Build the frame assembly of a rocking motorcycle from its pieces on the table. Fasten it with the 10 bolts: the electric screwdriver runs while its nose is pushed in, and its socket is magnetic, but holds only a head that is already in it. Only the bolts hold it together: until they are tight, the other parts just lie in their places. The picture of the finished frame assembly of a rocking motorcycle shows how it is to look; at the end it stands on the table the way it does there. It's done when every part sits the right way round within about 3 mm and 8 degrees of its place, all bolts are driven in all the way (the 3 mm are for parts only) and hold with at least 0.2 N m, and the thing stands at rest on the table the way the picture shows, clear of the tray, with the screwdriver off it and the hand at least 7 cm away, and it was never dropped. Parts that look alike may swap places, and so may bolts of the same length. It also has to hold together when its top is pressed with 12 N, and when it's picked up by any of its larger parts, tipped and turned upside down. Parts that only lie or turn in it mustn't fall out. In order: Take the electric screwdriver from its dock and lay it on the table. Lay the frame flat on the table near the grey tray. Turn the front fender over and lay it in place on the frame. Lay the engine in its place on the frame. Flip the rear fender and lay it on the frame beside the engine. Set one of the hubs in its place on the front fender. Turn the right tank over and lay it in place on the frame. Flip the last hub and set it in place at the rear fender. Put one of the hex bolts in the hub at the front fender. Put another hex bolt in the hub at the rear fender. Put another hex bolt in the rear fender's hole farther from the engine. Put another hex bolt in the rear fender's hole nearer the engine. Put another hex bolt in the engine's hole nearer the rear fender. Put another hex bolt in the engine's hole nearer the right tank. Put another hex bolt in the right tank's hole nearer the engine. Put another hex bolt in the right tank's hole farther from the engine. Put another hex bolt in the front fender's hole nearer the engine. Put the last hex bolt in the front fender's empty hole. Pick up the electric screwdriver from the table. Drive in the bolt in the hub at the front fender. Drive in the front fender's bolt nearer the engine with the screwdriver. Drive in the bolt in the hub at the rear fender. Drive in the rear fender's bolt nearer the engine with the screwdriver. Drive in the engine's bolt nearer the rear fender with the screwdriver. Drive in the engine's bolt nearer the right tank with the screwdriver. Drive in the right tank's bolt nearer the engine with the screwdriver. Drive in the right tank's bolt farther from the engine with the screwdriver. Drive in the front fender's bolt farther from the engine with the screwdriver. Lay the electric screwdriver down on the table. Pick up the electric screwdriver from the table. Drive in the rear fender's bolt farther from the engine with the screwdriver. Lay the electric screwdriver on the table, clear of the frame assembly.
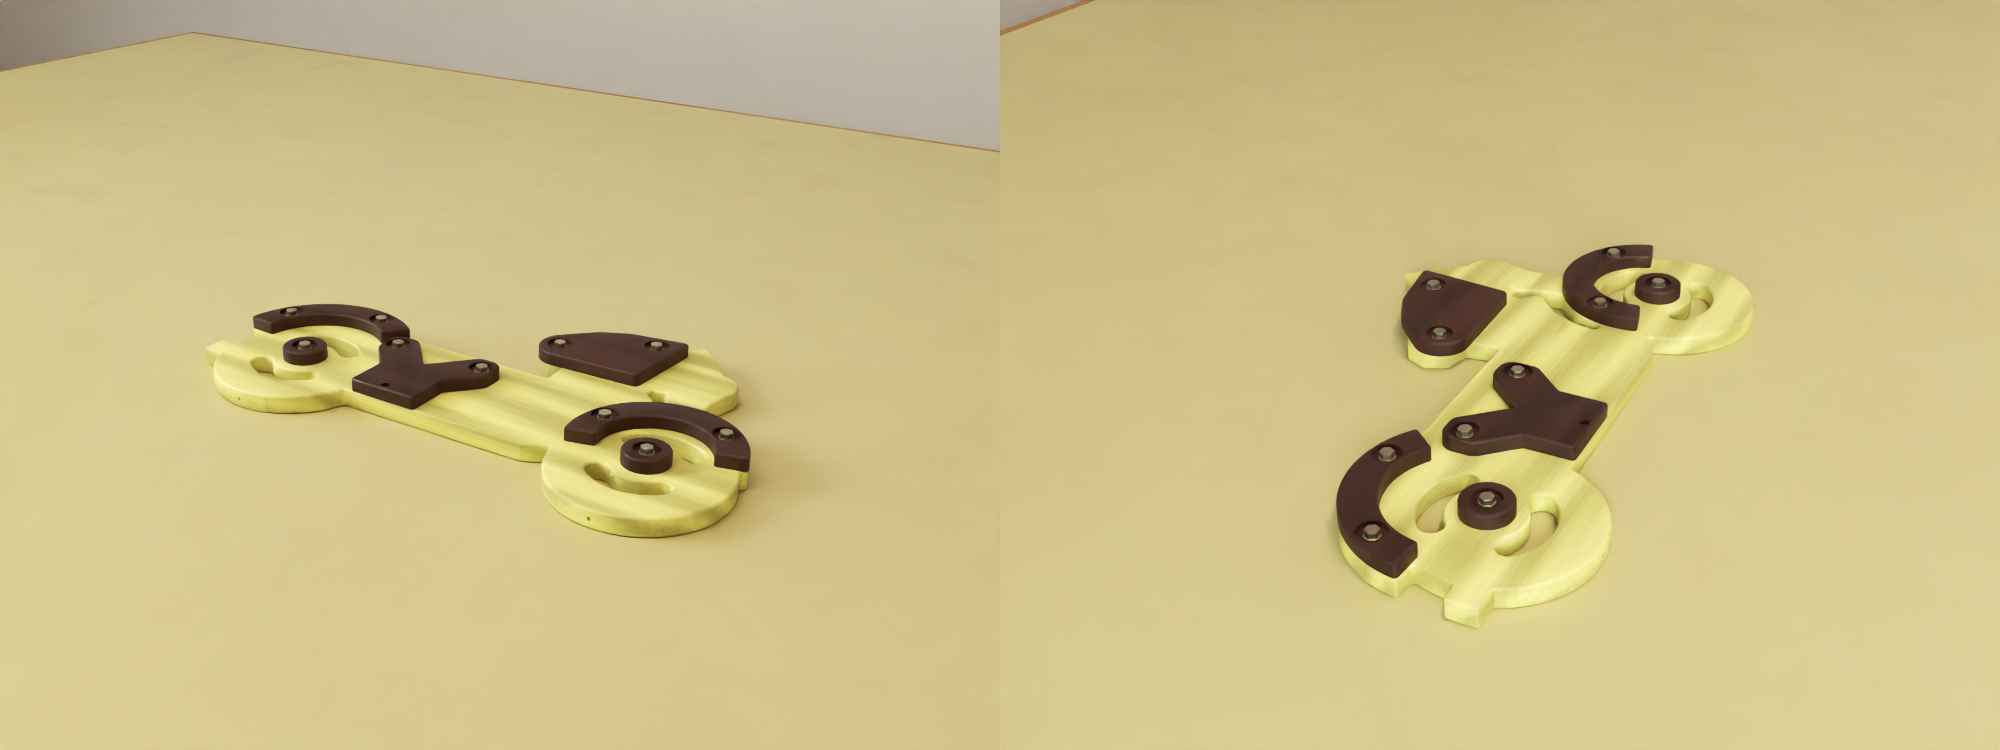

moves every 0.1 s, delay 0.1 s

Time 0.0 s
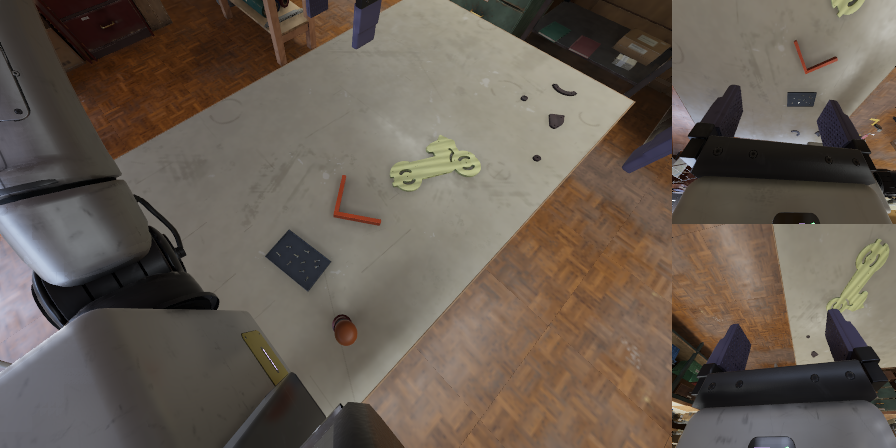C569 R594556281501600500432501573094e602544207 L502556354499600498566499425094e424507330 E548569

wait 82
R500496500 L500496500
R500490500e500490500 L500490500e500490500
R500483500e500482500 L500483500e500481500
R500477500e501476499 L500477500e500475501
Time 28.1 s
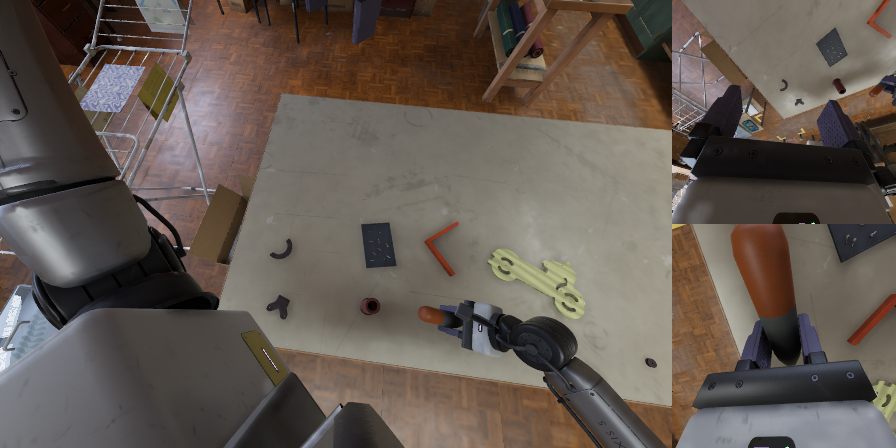C569 R568650247454587516521493598035e610582163 L502554354499600498566499425094e425506329 E548569

R545527493492496473500
R542527493492496474500
R534527494493497479500
R524527496495498485500
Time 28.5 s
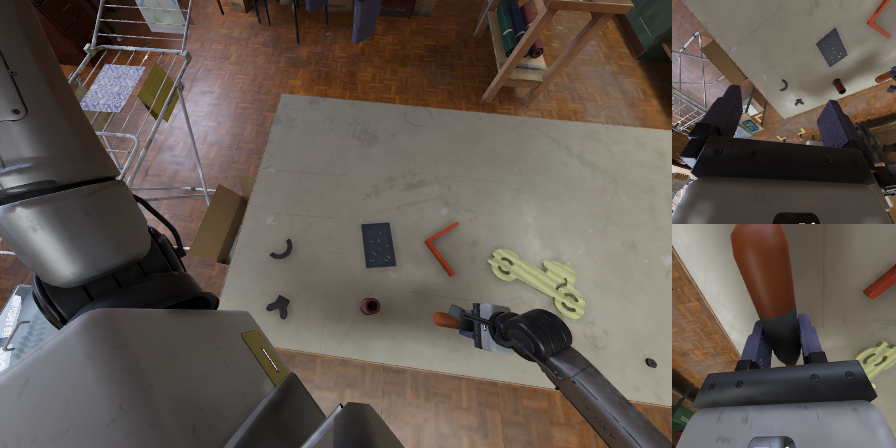C569 R587662244490599503514498599035e611580168 L502554354499600498566499425094e425506329 E548569

R513527498497498492500e498509512
R505525499499499497500
R500521500500500499500
R499517499
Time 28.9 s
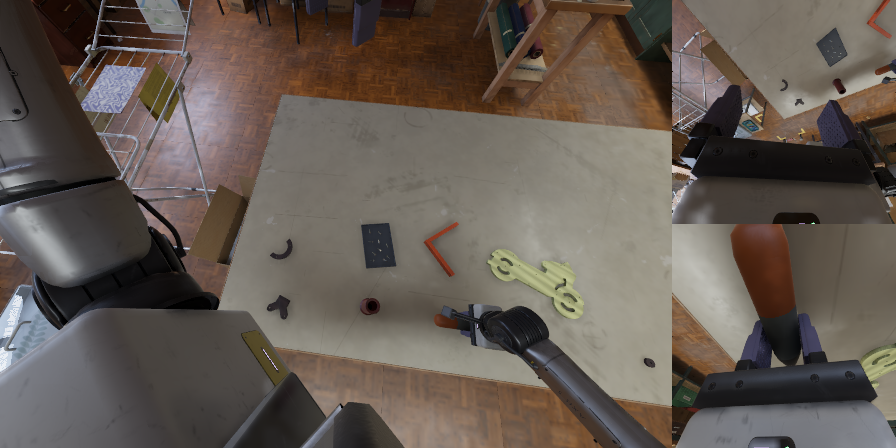C569 R592675243500600499512501599035e610584173 L502555354499600498566499425094e425506329 E548569

R499510499
R500504500
hold
hold
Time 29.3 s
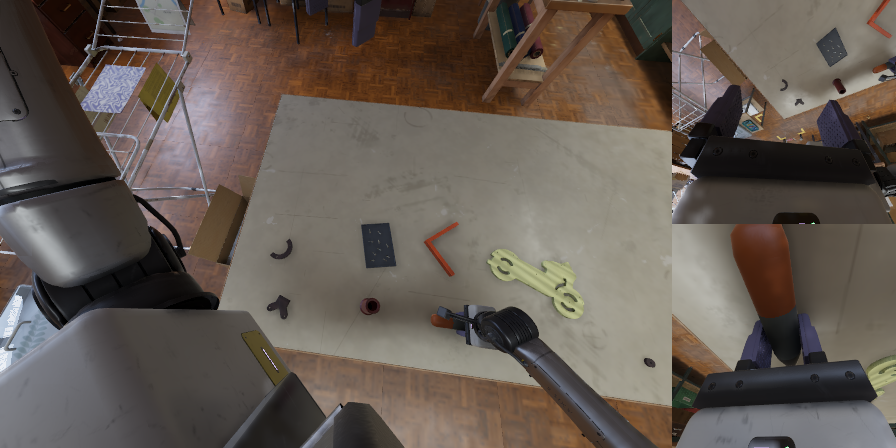C569 R592679243501600499512501599035e609588175 L502555354499600498566499425094e425506329 E548569

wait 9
R500501500
R500503500
R500504500
R500503501
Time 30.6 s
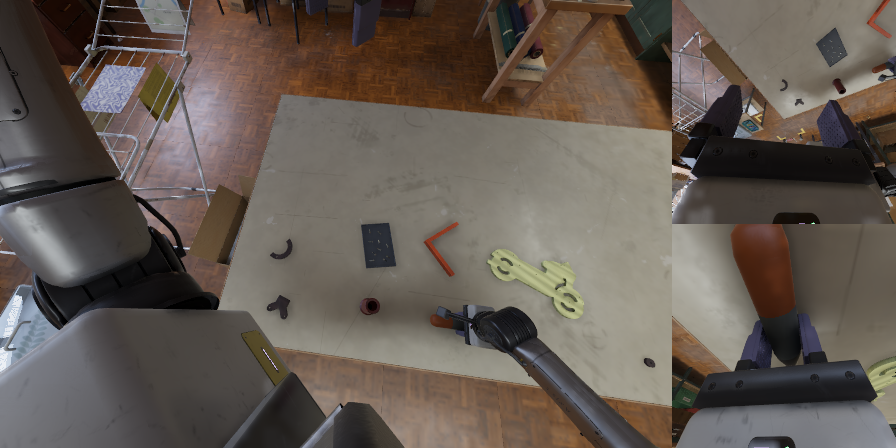C569 R592679243501600499512501599035e609588175 L502555354499600498566499425094e425506329 E548569

R500503501
hold
hold
hold
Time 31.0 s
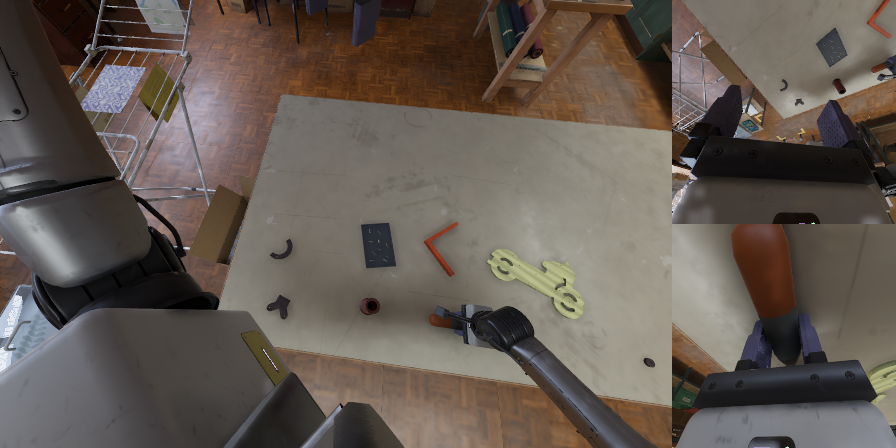C569 R592681243501600499512501599035e609589175 L502555354499600498566499425094e425506329 E548569

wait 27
R500502500500500500515
hold
hold
hold
hold
hold
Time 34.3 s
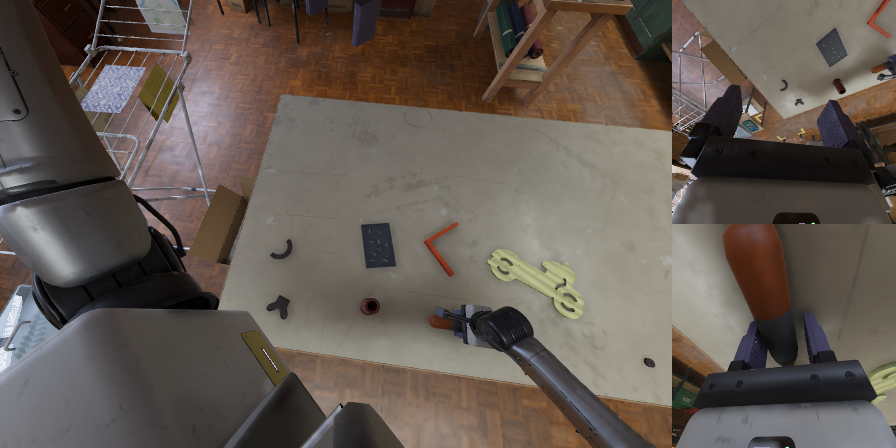C569 R592681243501600499512501599050e609589175 L502555354499600498566499425094e425506329 E548569

hold
hold
R500499500
R500495500
R501489500
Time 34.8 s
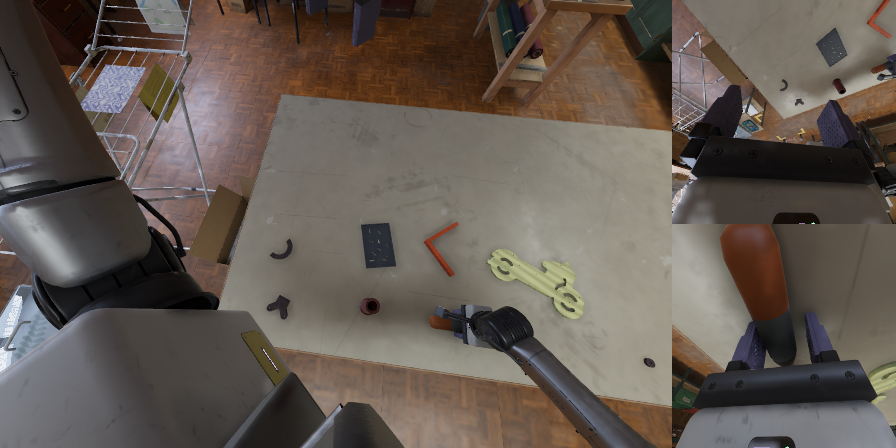C569 R591681243501600499512501599050e609589175 L502555354499600498566499425094e425506329 E548569

R501479500
R500469500
R500469500e504481495
R500478500
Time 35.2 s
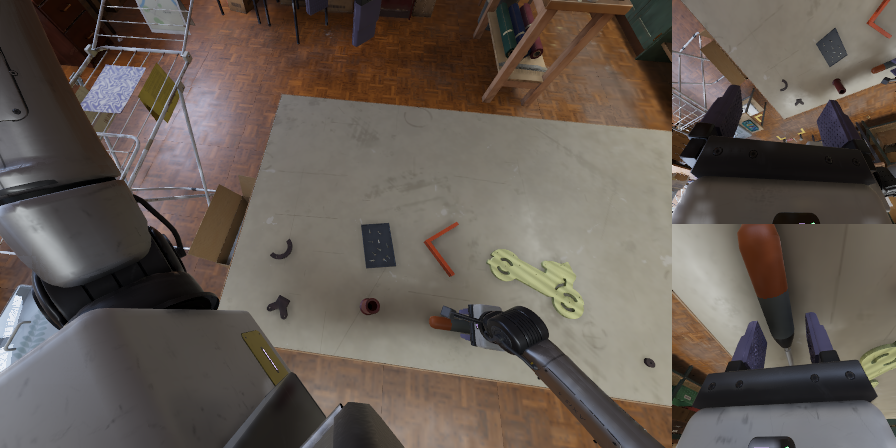C569 R592669243501600499512500599050e610582172 L502555354499600498566499425094e424506329 E548569

R500489500
R500496500
hold
hold
hold
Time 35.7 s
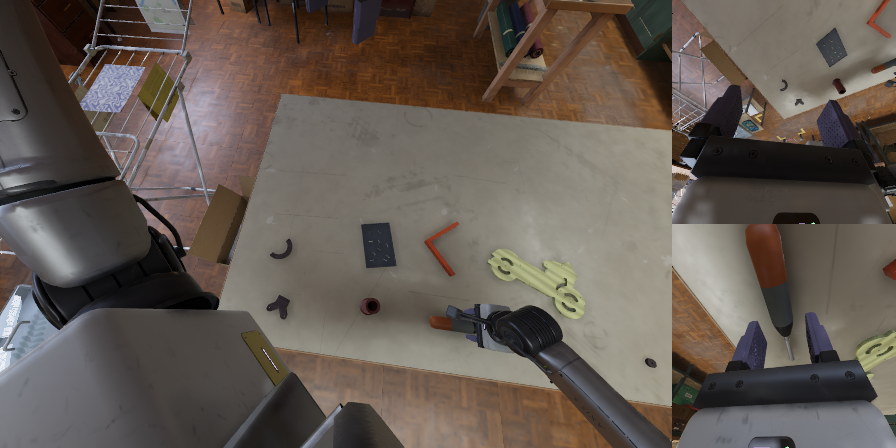C569 R592666243501600499512501599050e611580172 L502554354499600498566499425094e425506329 E548569

hold
L499500500
L496500502500499500500
L490501506501497500500
L482502510501495500500
L474504514501493499500
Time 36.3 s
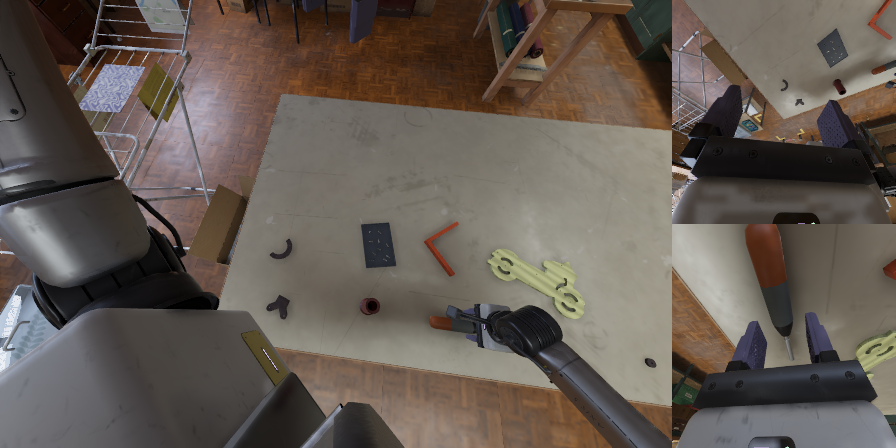C569 R592666243501600499512501599050e611580172 L500554356499600498568500427094e423506329 E548569

L468506516502492499500
L462509517502491499500
L458513518501489499500
L455518517500488499500e462521499
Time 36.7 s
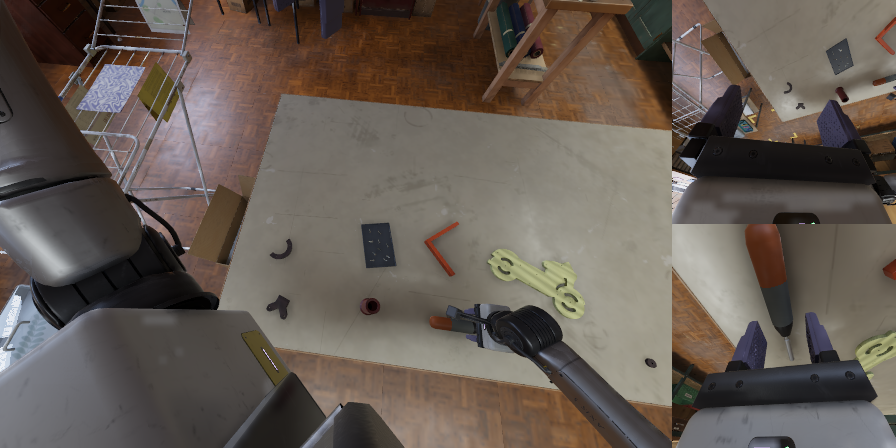C569 R592666243501600499512501599050e611580172 L487557362501600501576500435094e411511330 E548569

L455524515500488498500
L457530511499489498500
L461537507498490498500
L468542504497491498500
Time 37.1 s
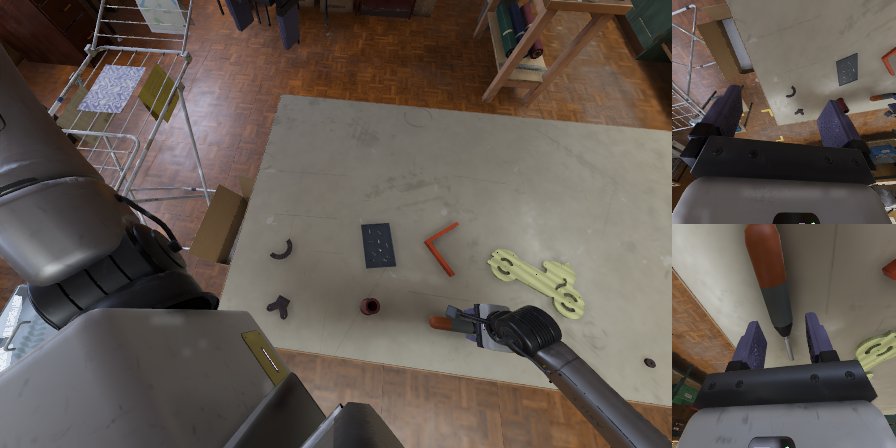C569 R592666243501600499512501599050e611580172 L466569369504600500587497451094e390529330 E548569

L477547499497492497500
L488550495496494497500
L497555493496497498500e489557507
L503560492496499500500e498561509
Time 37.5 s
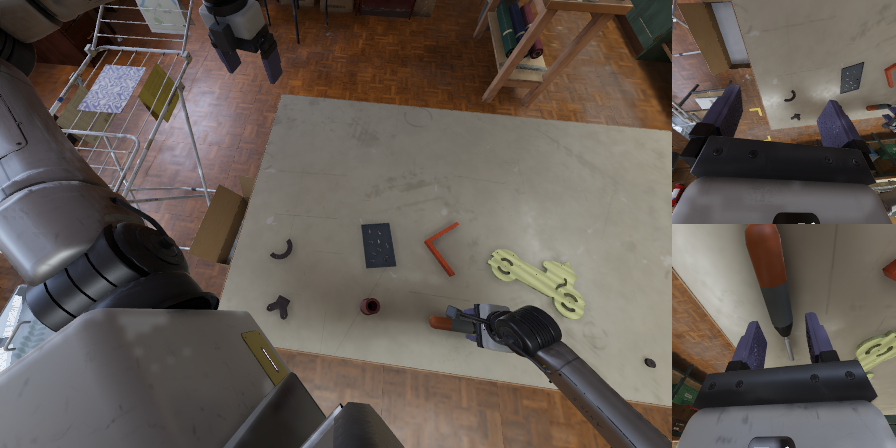C569 R592666243501600499512501599050e611580172 L458587368508600496591491460094e382546331 E548569

L511564490495501501500e506562510
L518564486495504502500e514560511
L527559483497507502500e521553511
L536554479499509502500e529551512
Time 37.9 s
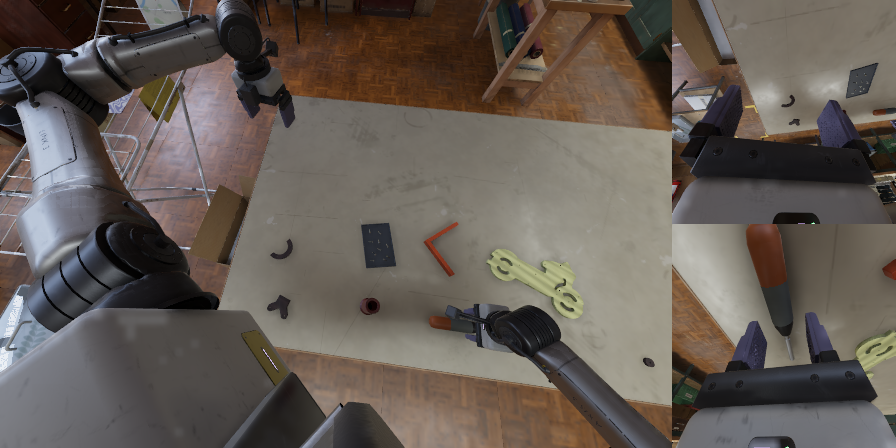C569 R592667243501600499512500599050e611580172 L462614364507599489591489459094e384573335 E548569

L539545476500510502500e533544512
L542538474501511502500e536538511
L543531473502512501500e538532510
L541525474503511501500e538526508
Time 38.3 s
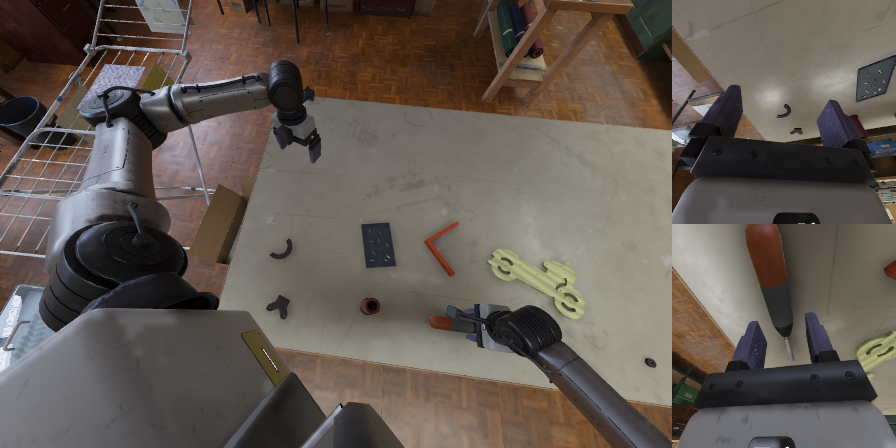C569 R592666243501600499512501599050e611580172 L478633354502599488584492446094e398591340 E548569

L538520475503511501500e537521507
L535514477504511500500e534516506
L530510479504509500500
L524507482504508500500e525508503
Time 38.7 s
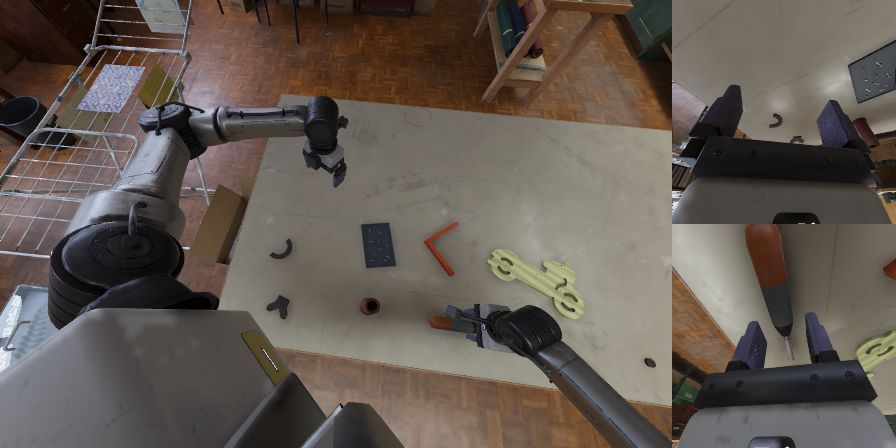C569 R592666243501600499512501599050e611580172 L495642344499600493574496433094e413600343 E548569

L519505486503506500500
L513503492502504500500
L507502495501502500500
Le502498502
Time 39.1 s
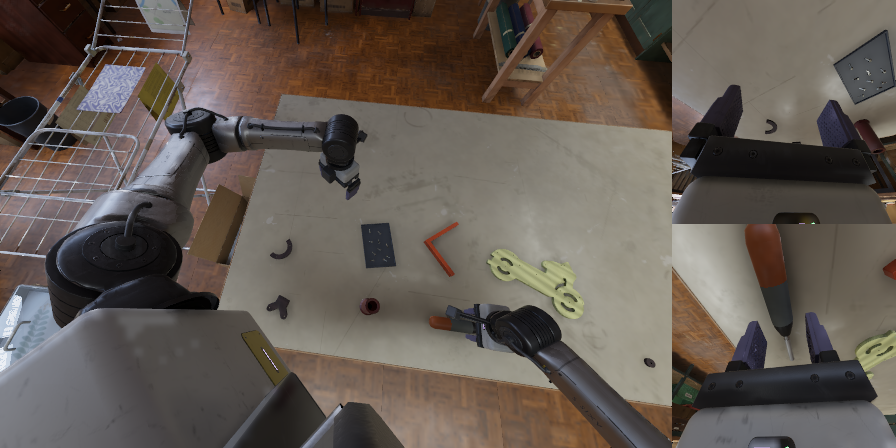C569 R592666243501600499512501599050e611580172 L504645337498600497567499426094e423604344 E548569

hold
hold
hold
hold
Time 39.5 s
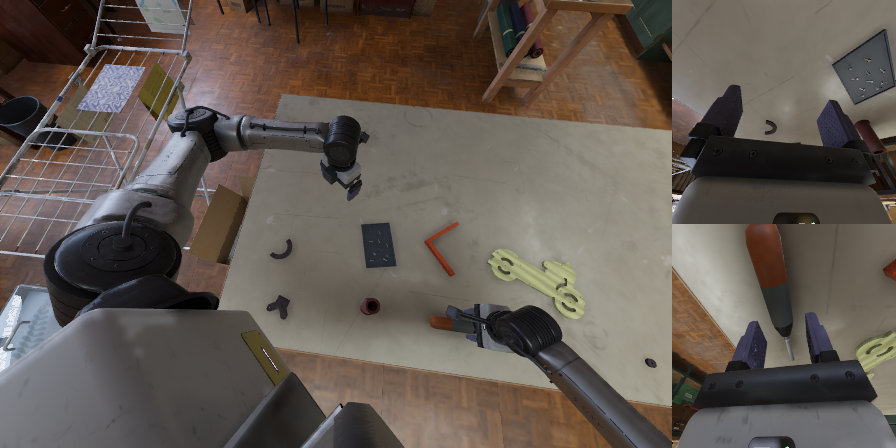C569 R592666243501600499512501599050e611580172 L504645337498600498567500426094e423603344 E548569

hold
R499500500
R496500502501502502500
R492500504502504505500
R488499506503507508500
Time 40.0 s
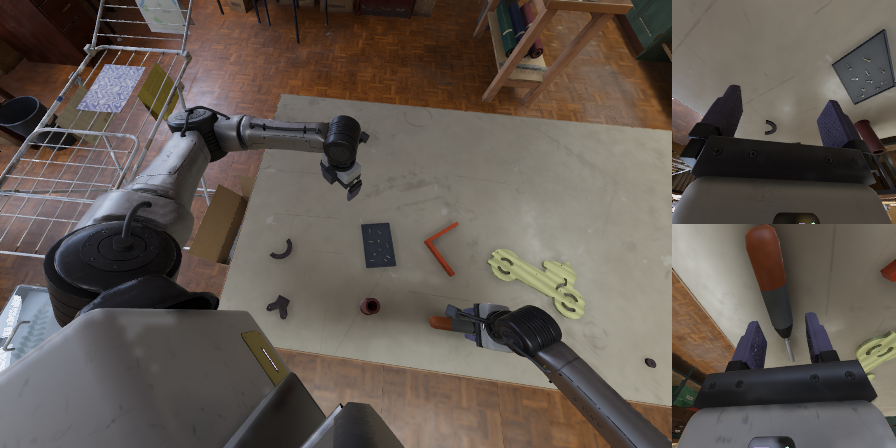C569 R591666244499600500514500599050e611580172 L504645337498600498567500426094e423603344 E548569

R484497508505510511500
R480496510506512514500
R478493512506514516500e499505495
R476491515507517518500
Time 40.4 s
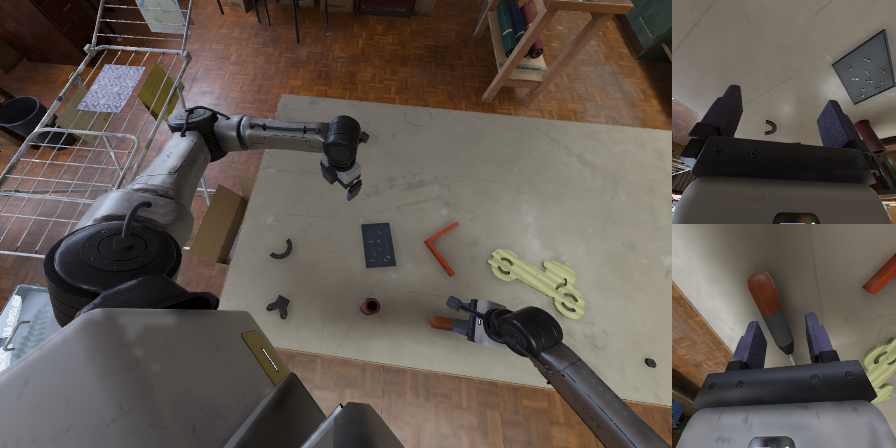C569 R582664248479597510532497595050e610583170 L504645337498600498567500426094e423603344 E548569

R476486519508519521500
R476483521508522524500e498508492
R478478523507525526500
R482473526507527528500
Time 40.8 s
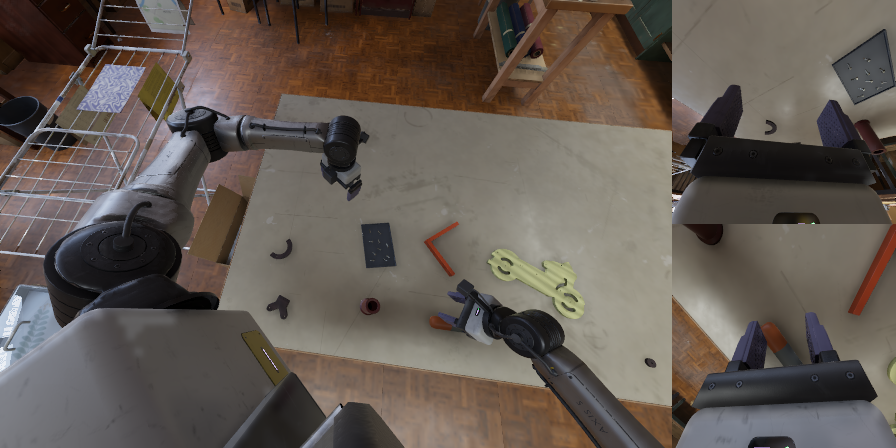C569 R572657257455584531561503579050e609587167 L504645337498600498567500426094e423603344 E548569

R487468528507529530500
R494464528506532532500e497509487
R503462528506534534500
R513460527505535536500e495510486
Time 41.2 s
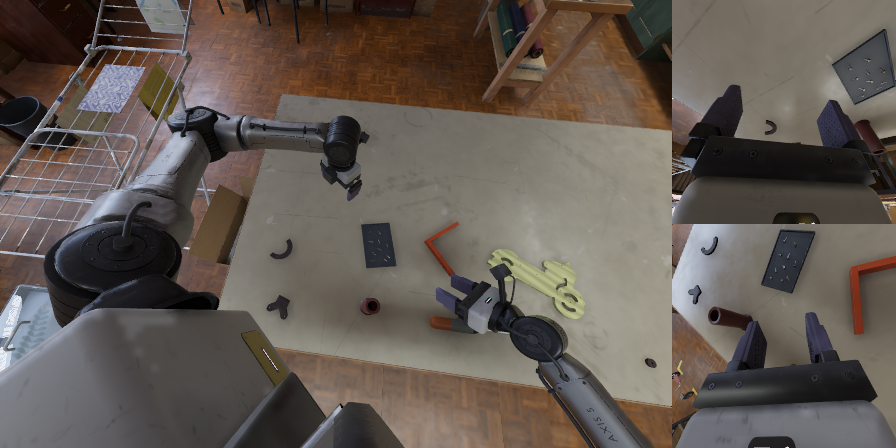C569 R569644267444559558581527551050e608590163 L504645337498600498567500426094e423603344 E548569

R522460524504535538500
R532462520503536539500
R540467515501537541500
R548471510501538542500
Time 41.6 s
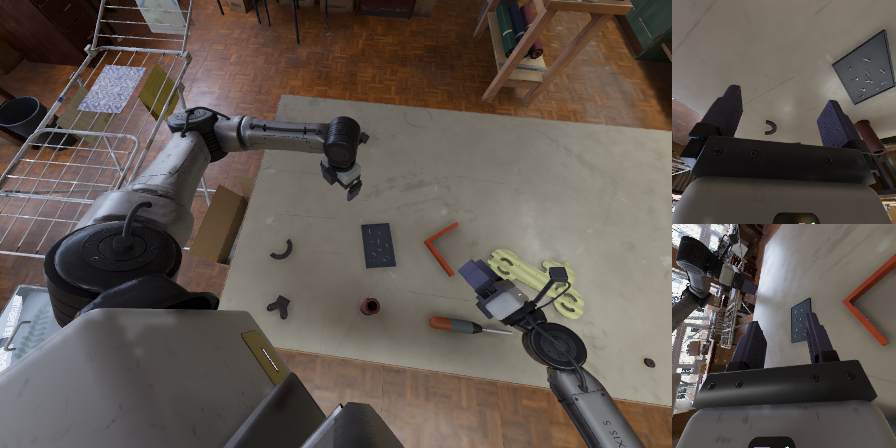C569 R579629276458527587570571511050e606595157 L504645337498600498567500426094e423603344 E548569

R552478505500538543500
R555485499499538545500e495507488
R554492495499538546500
R550501491498538547500
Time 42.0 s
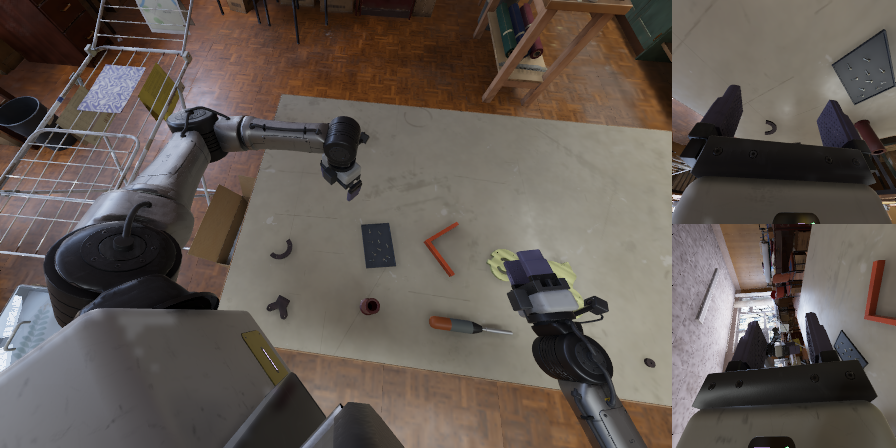C569 R601620277499514599510599486050e604597151 L504645337498600498567500426094e423603344 E548569

R543507488497537546500
R534514486496535545500
R524520483495534543500
R515524480493533540500
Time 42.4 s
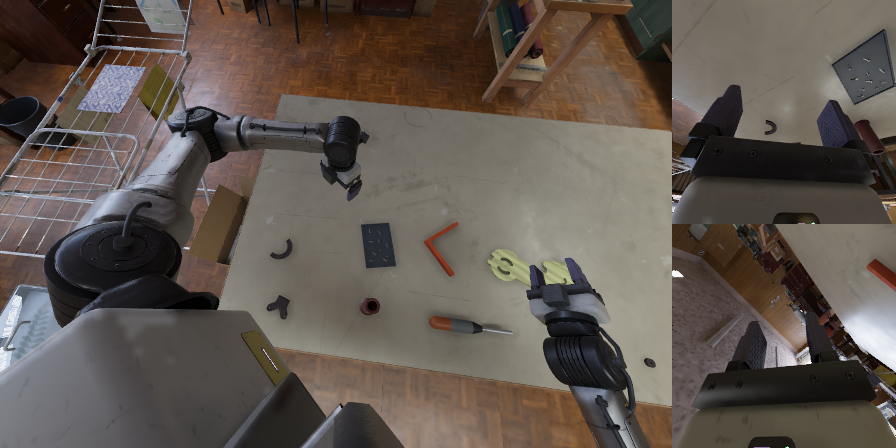C569 R617624272536532588441580495050e603599149 L504645337498600498567500426094e423603344 E548569

R506526477492531538500
R500527474491530535500
R495527471489528533500
R490525468488526530500
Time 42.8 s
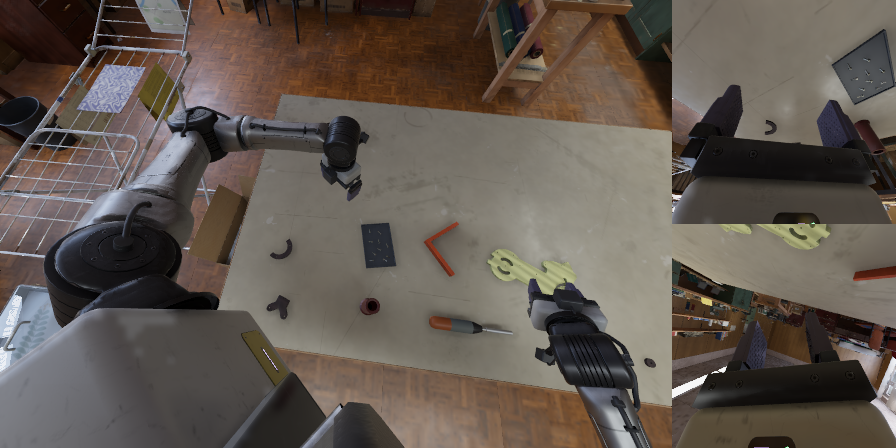C569 R619634262544564563411539523050e602601150 L504645337498600498567500426094e423603344 E548569

R486522467487525528500
R483519466486523526500e498504498
R481515467486520523500
R480512469486517520500
